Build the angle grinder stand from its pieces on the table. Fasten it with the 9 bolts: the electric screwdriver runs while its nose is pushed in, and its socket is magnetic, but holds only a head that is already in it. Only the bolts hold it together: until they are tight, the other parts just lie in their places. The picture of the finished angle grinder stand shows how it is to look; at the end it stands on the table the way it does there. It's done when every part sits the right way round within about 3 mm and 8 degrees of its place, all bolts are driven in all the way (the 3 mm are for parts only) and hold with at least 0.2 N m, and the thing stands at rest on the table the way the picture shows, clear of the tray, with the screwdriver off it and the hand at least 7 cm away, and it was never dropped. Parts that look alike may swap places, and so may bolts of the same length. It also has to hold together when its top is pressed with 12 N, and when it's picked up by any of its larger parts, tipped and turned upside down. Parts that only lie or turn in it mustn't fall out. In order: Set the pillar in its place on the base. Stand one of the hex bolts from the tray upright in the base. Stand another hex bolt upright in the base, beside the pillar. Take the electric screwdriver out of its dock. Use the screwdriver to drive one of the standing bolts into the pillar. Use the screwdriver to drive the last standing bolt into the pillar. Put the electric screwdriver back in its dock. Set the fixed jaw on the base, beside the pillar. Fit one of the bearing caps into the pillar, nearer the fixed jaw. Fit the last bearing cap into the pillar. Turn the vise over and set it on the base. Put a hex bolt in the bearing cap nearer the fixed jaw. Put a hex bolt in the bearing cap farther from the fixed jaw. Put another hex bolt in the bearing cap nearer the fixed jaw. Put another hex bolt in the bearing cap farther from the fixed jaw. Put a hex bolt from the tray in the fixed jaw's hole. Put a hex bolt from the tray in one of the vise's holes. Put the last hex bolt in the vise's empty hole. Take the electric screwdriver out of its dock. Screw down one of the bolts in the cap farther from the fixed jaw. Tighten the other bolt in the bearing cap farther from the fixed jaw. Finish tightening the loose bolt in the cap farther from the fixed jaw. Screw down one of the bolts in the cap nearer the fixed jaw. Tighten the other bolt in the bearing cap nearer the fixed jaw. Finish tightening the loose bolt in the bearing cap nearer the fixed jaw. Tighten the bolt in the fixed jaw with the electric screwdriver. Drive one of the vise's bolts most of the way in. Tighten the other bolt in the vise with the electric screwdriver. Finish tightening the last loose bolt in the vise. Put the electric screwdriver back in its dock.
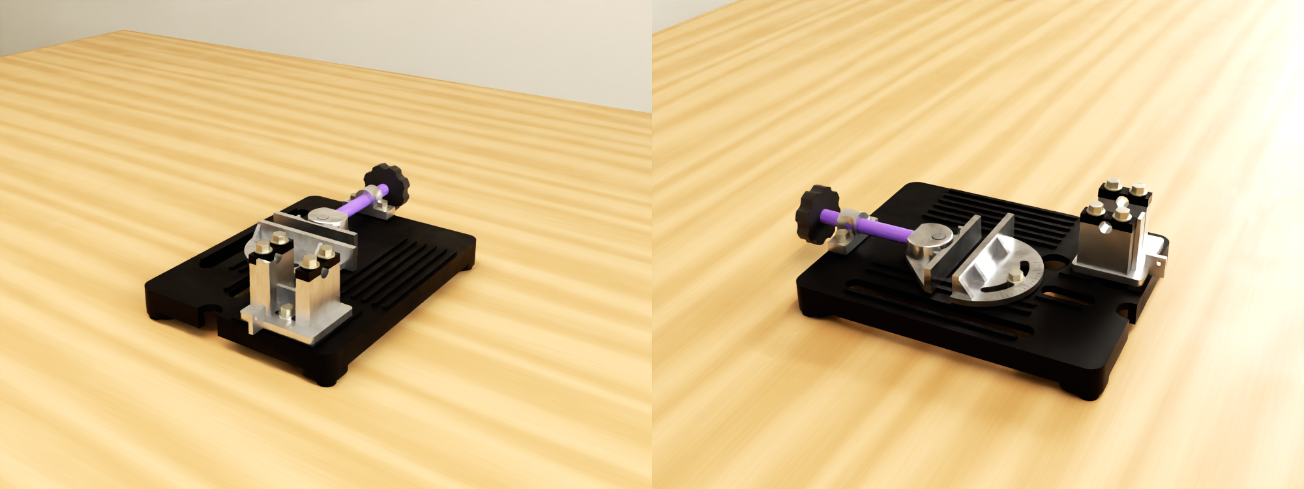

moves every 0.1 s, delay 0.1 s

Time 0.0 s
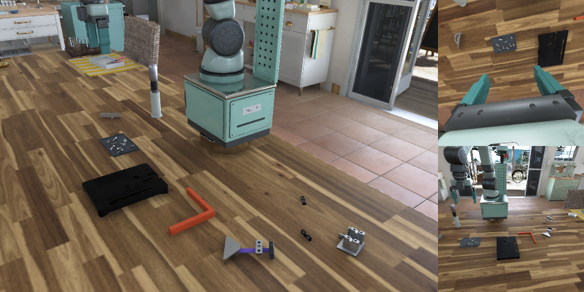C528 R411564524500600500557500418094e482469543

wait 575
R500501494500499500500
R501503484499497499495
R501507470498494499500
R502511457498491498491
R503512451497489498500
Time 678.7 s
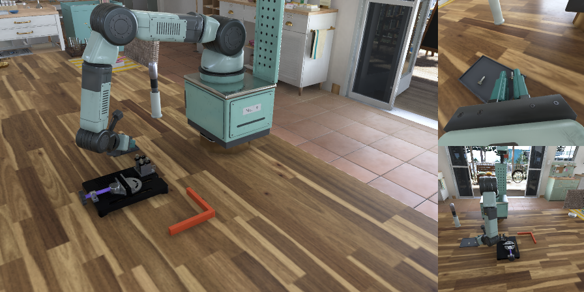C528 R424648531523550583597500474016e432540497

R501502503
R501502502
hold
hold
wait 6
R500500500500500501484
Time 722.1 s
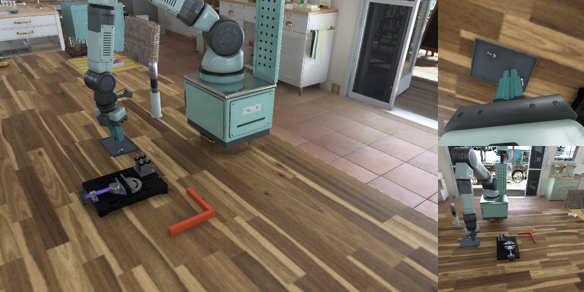C528 R413642531509598518589500454004e430507532

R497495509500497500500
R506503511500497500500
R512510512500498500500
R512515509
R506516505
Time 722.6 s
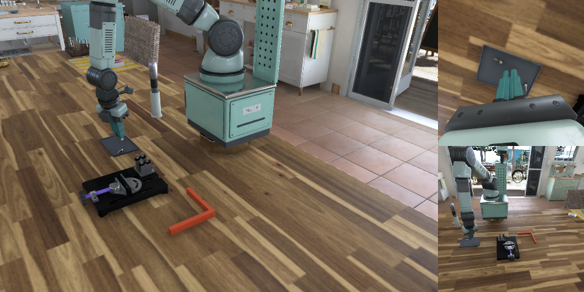C528 R415645536508598518591500457004e429508532

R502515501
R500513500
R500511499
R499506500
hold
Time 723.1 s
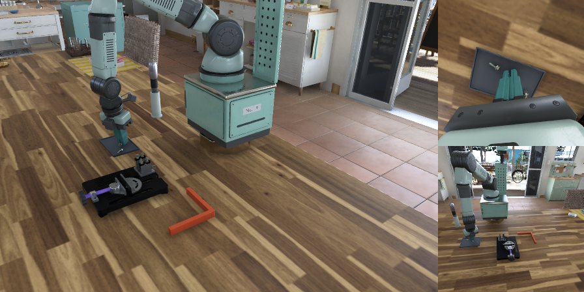C528 R416651537508598518590500457004e427513530

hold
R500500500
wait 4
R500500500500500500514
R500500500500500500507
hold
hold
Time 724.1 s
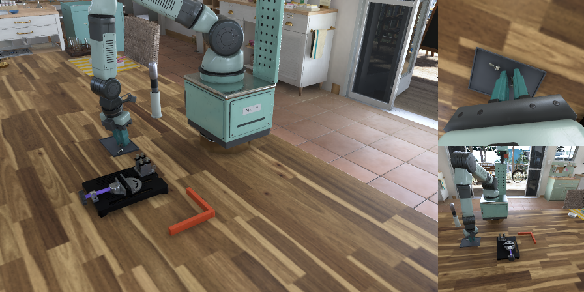C528 R416651537508598518590500457011e427513530

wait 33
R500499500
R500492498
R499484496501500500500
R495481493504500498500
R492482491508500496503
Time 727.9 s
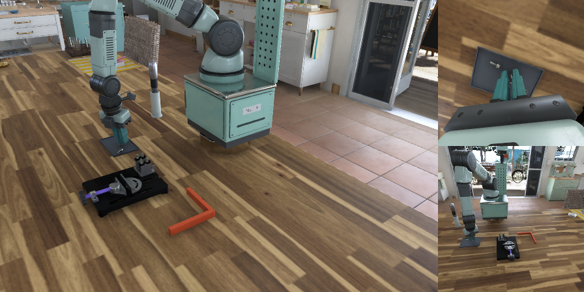C528 R416647536509598520590501457011e429509530

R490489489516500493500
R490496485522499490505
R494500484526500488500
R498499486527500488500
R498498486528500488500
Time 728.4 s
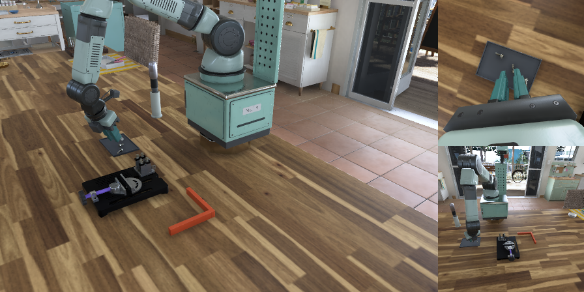C528 R411643530522586546591500458016e428518519

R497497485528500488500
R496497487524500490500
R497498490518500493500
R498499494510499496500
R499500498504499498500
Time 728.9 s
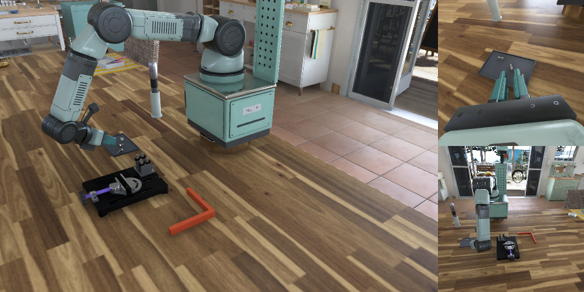C528 R410641523536552578591500458016e428544501

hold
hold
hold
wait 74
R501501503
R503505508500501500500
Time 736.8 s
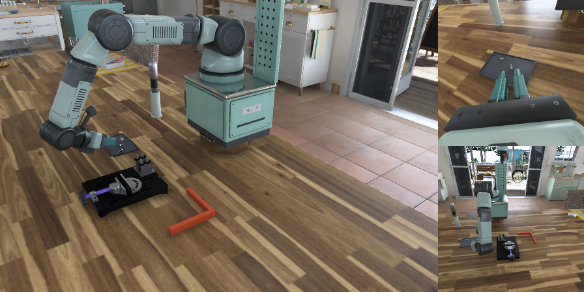C528 R410641523536550579591500458016e428545501

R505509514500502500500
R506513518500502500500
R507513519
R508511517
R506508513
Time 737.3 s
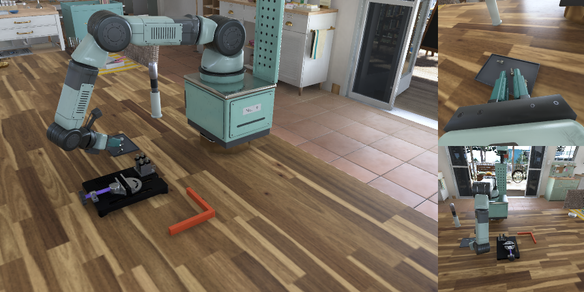C528 R413646530538550578590500456016e426546504

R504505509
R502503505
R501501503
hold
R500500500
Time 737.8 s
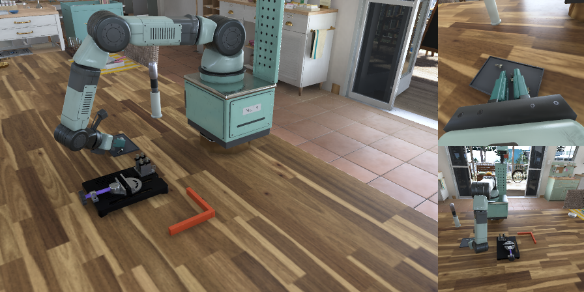C528 R414649534538550578590500456016e425546505

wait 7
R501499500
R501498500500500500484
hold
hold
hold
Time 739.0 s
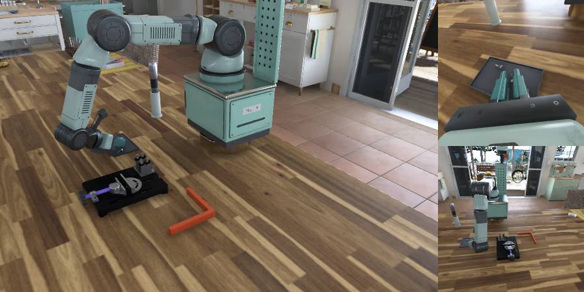C528 R415648534538550578590500456011e426546504

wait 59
R500498500
R500491500
R500481499500500501500
R498472497501500505500
R494467494501499511500
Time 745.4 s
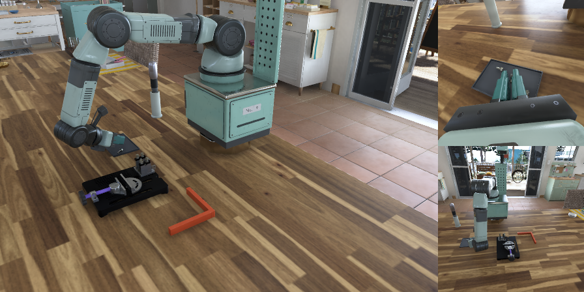C528 R415644534538550578590500456011e426542505

R490471490502498519500
R487477486502497525500
R488484484501497528500
R489488481499498528500
R489491478496498528500e527481482
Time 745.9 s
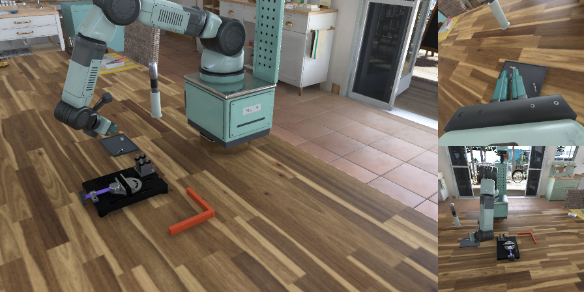C528 R409631528512558580584538460011e439524494

R490493475493498528500
R492493472490499527500
R495493469488500526500
R498494467486500524500
R501496463483501524500
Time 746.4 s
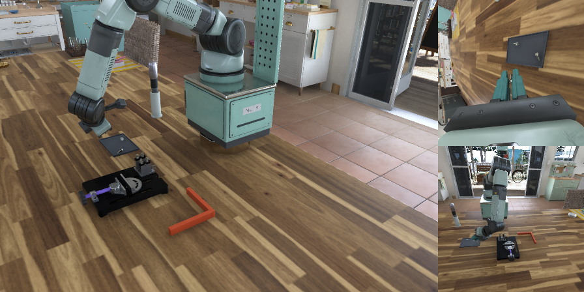C528 R405627515483567572561565454011e451516487

R506498460480502522500
R511500460478503518500
R517502458476503515500
R523503456475504513500
R529504456474506509500
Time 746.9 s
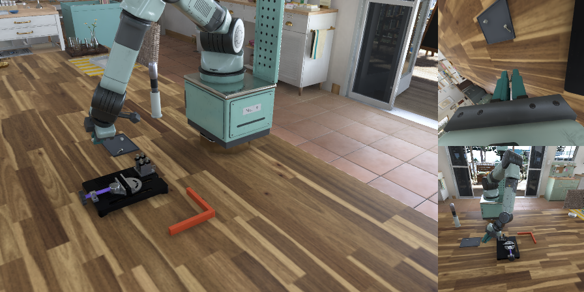C528 R408626494459578548534562429011e471510479

R534505459473507505500
R541507461473508501500
R546509465475509497500
R547511471479509494500
R545512476482509492500
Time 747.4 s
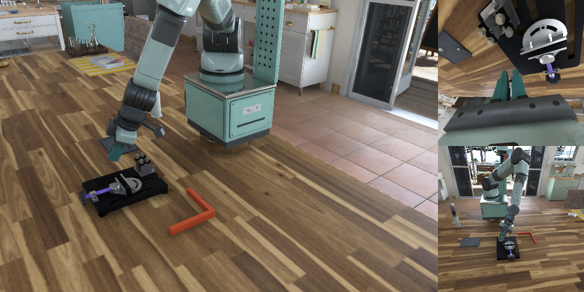C528 R427630473456589514517524405011e491506475

R539514482486508492500
R528515490491505494500
R516517496496502497500
R506517499498501499500
R501511500
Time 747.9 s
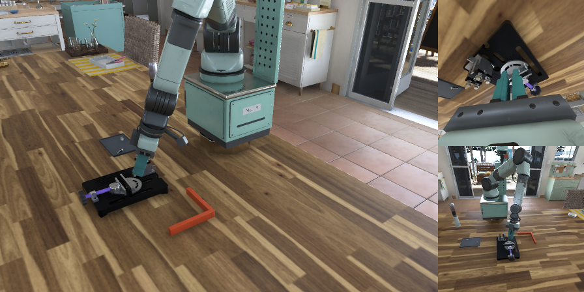C528 R444637464466594499508501400011e496507474

hold
hold
hold
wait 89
R500502500
R501504501
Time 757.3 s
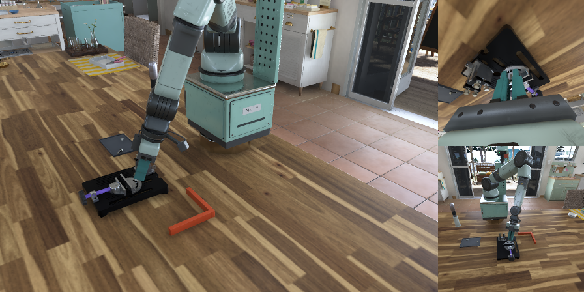C528 R445640464466594498507501400011e496509472

R501504500
R501503500
hold
R500501500
R500501501
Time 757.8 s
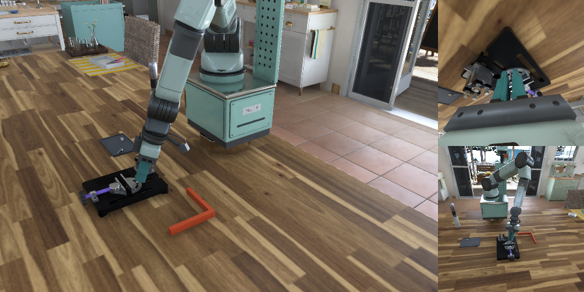C528 R445641465466594498507501400011e497511471

R500502501
hold
R500501500
R500502500
hold
R500500500
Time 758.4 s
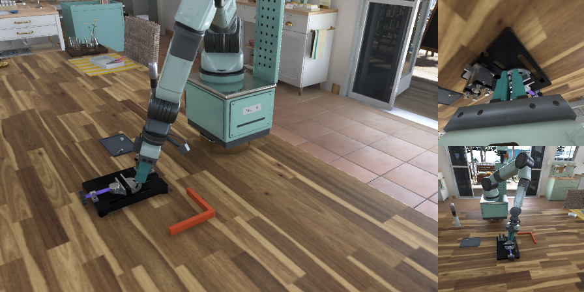C528 R445642465466594498507501400011e497511470

hold
hold
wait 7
R499501499
hold
R501502500
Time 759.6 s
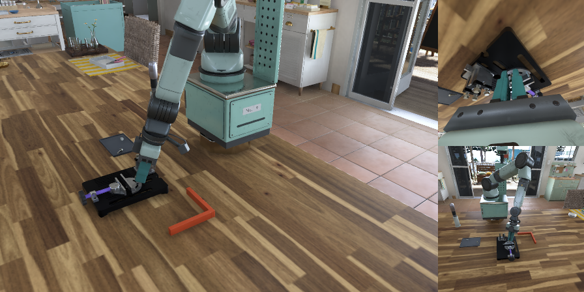C528 R445642465466594498507501400011e497511470

R502502501
R500501501
hold
R500501499
hold
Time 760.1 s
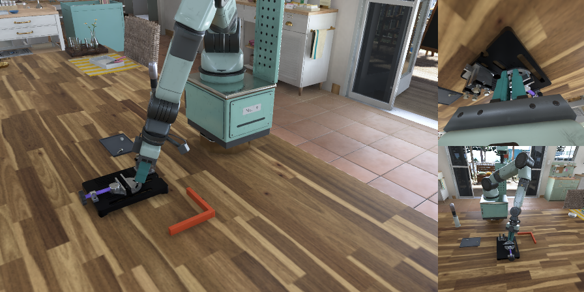C528 R445642465466594498507501400011e497511470

R501502501
R500501502
hold
R500501501
hold
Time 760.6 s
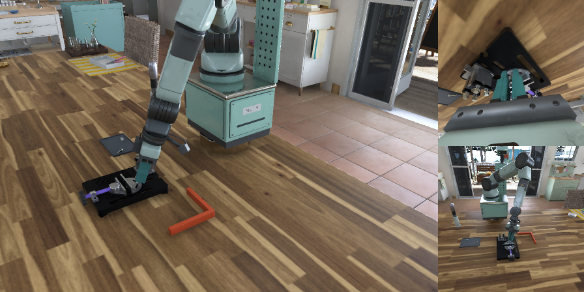C528 R445642465466594498507500400011e497511470

hold
hold
hold
Re493499501
hold
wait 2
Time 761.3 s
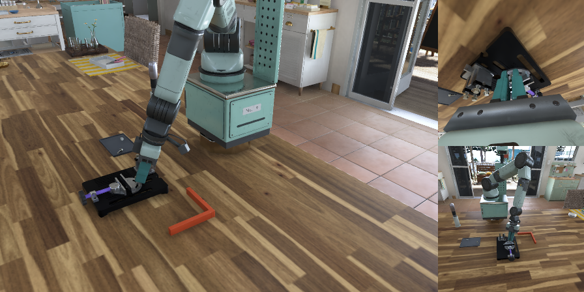C528 R445642465465594498507500400011e496511471

R501501501
hold
R499501501
R498501500
R500501499
R501500499500500500500
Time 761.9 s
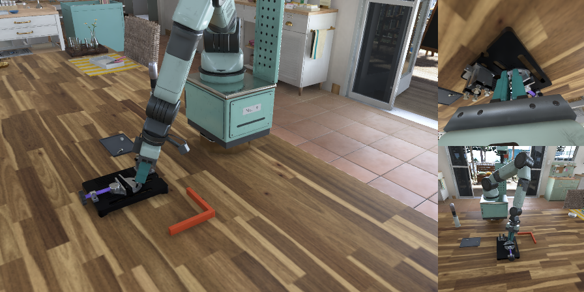C528 R445642465466594498507501400011e495511471

R500501501
R499501501
R499501499
R500501498
R500501499
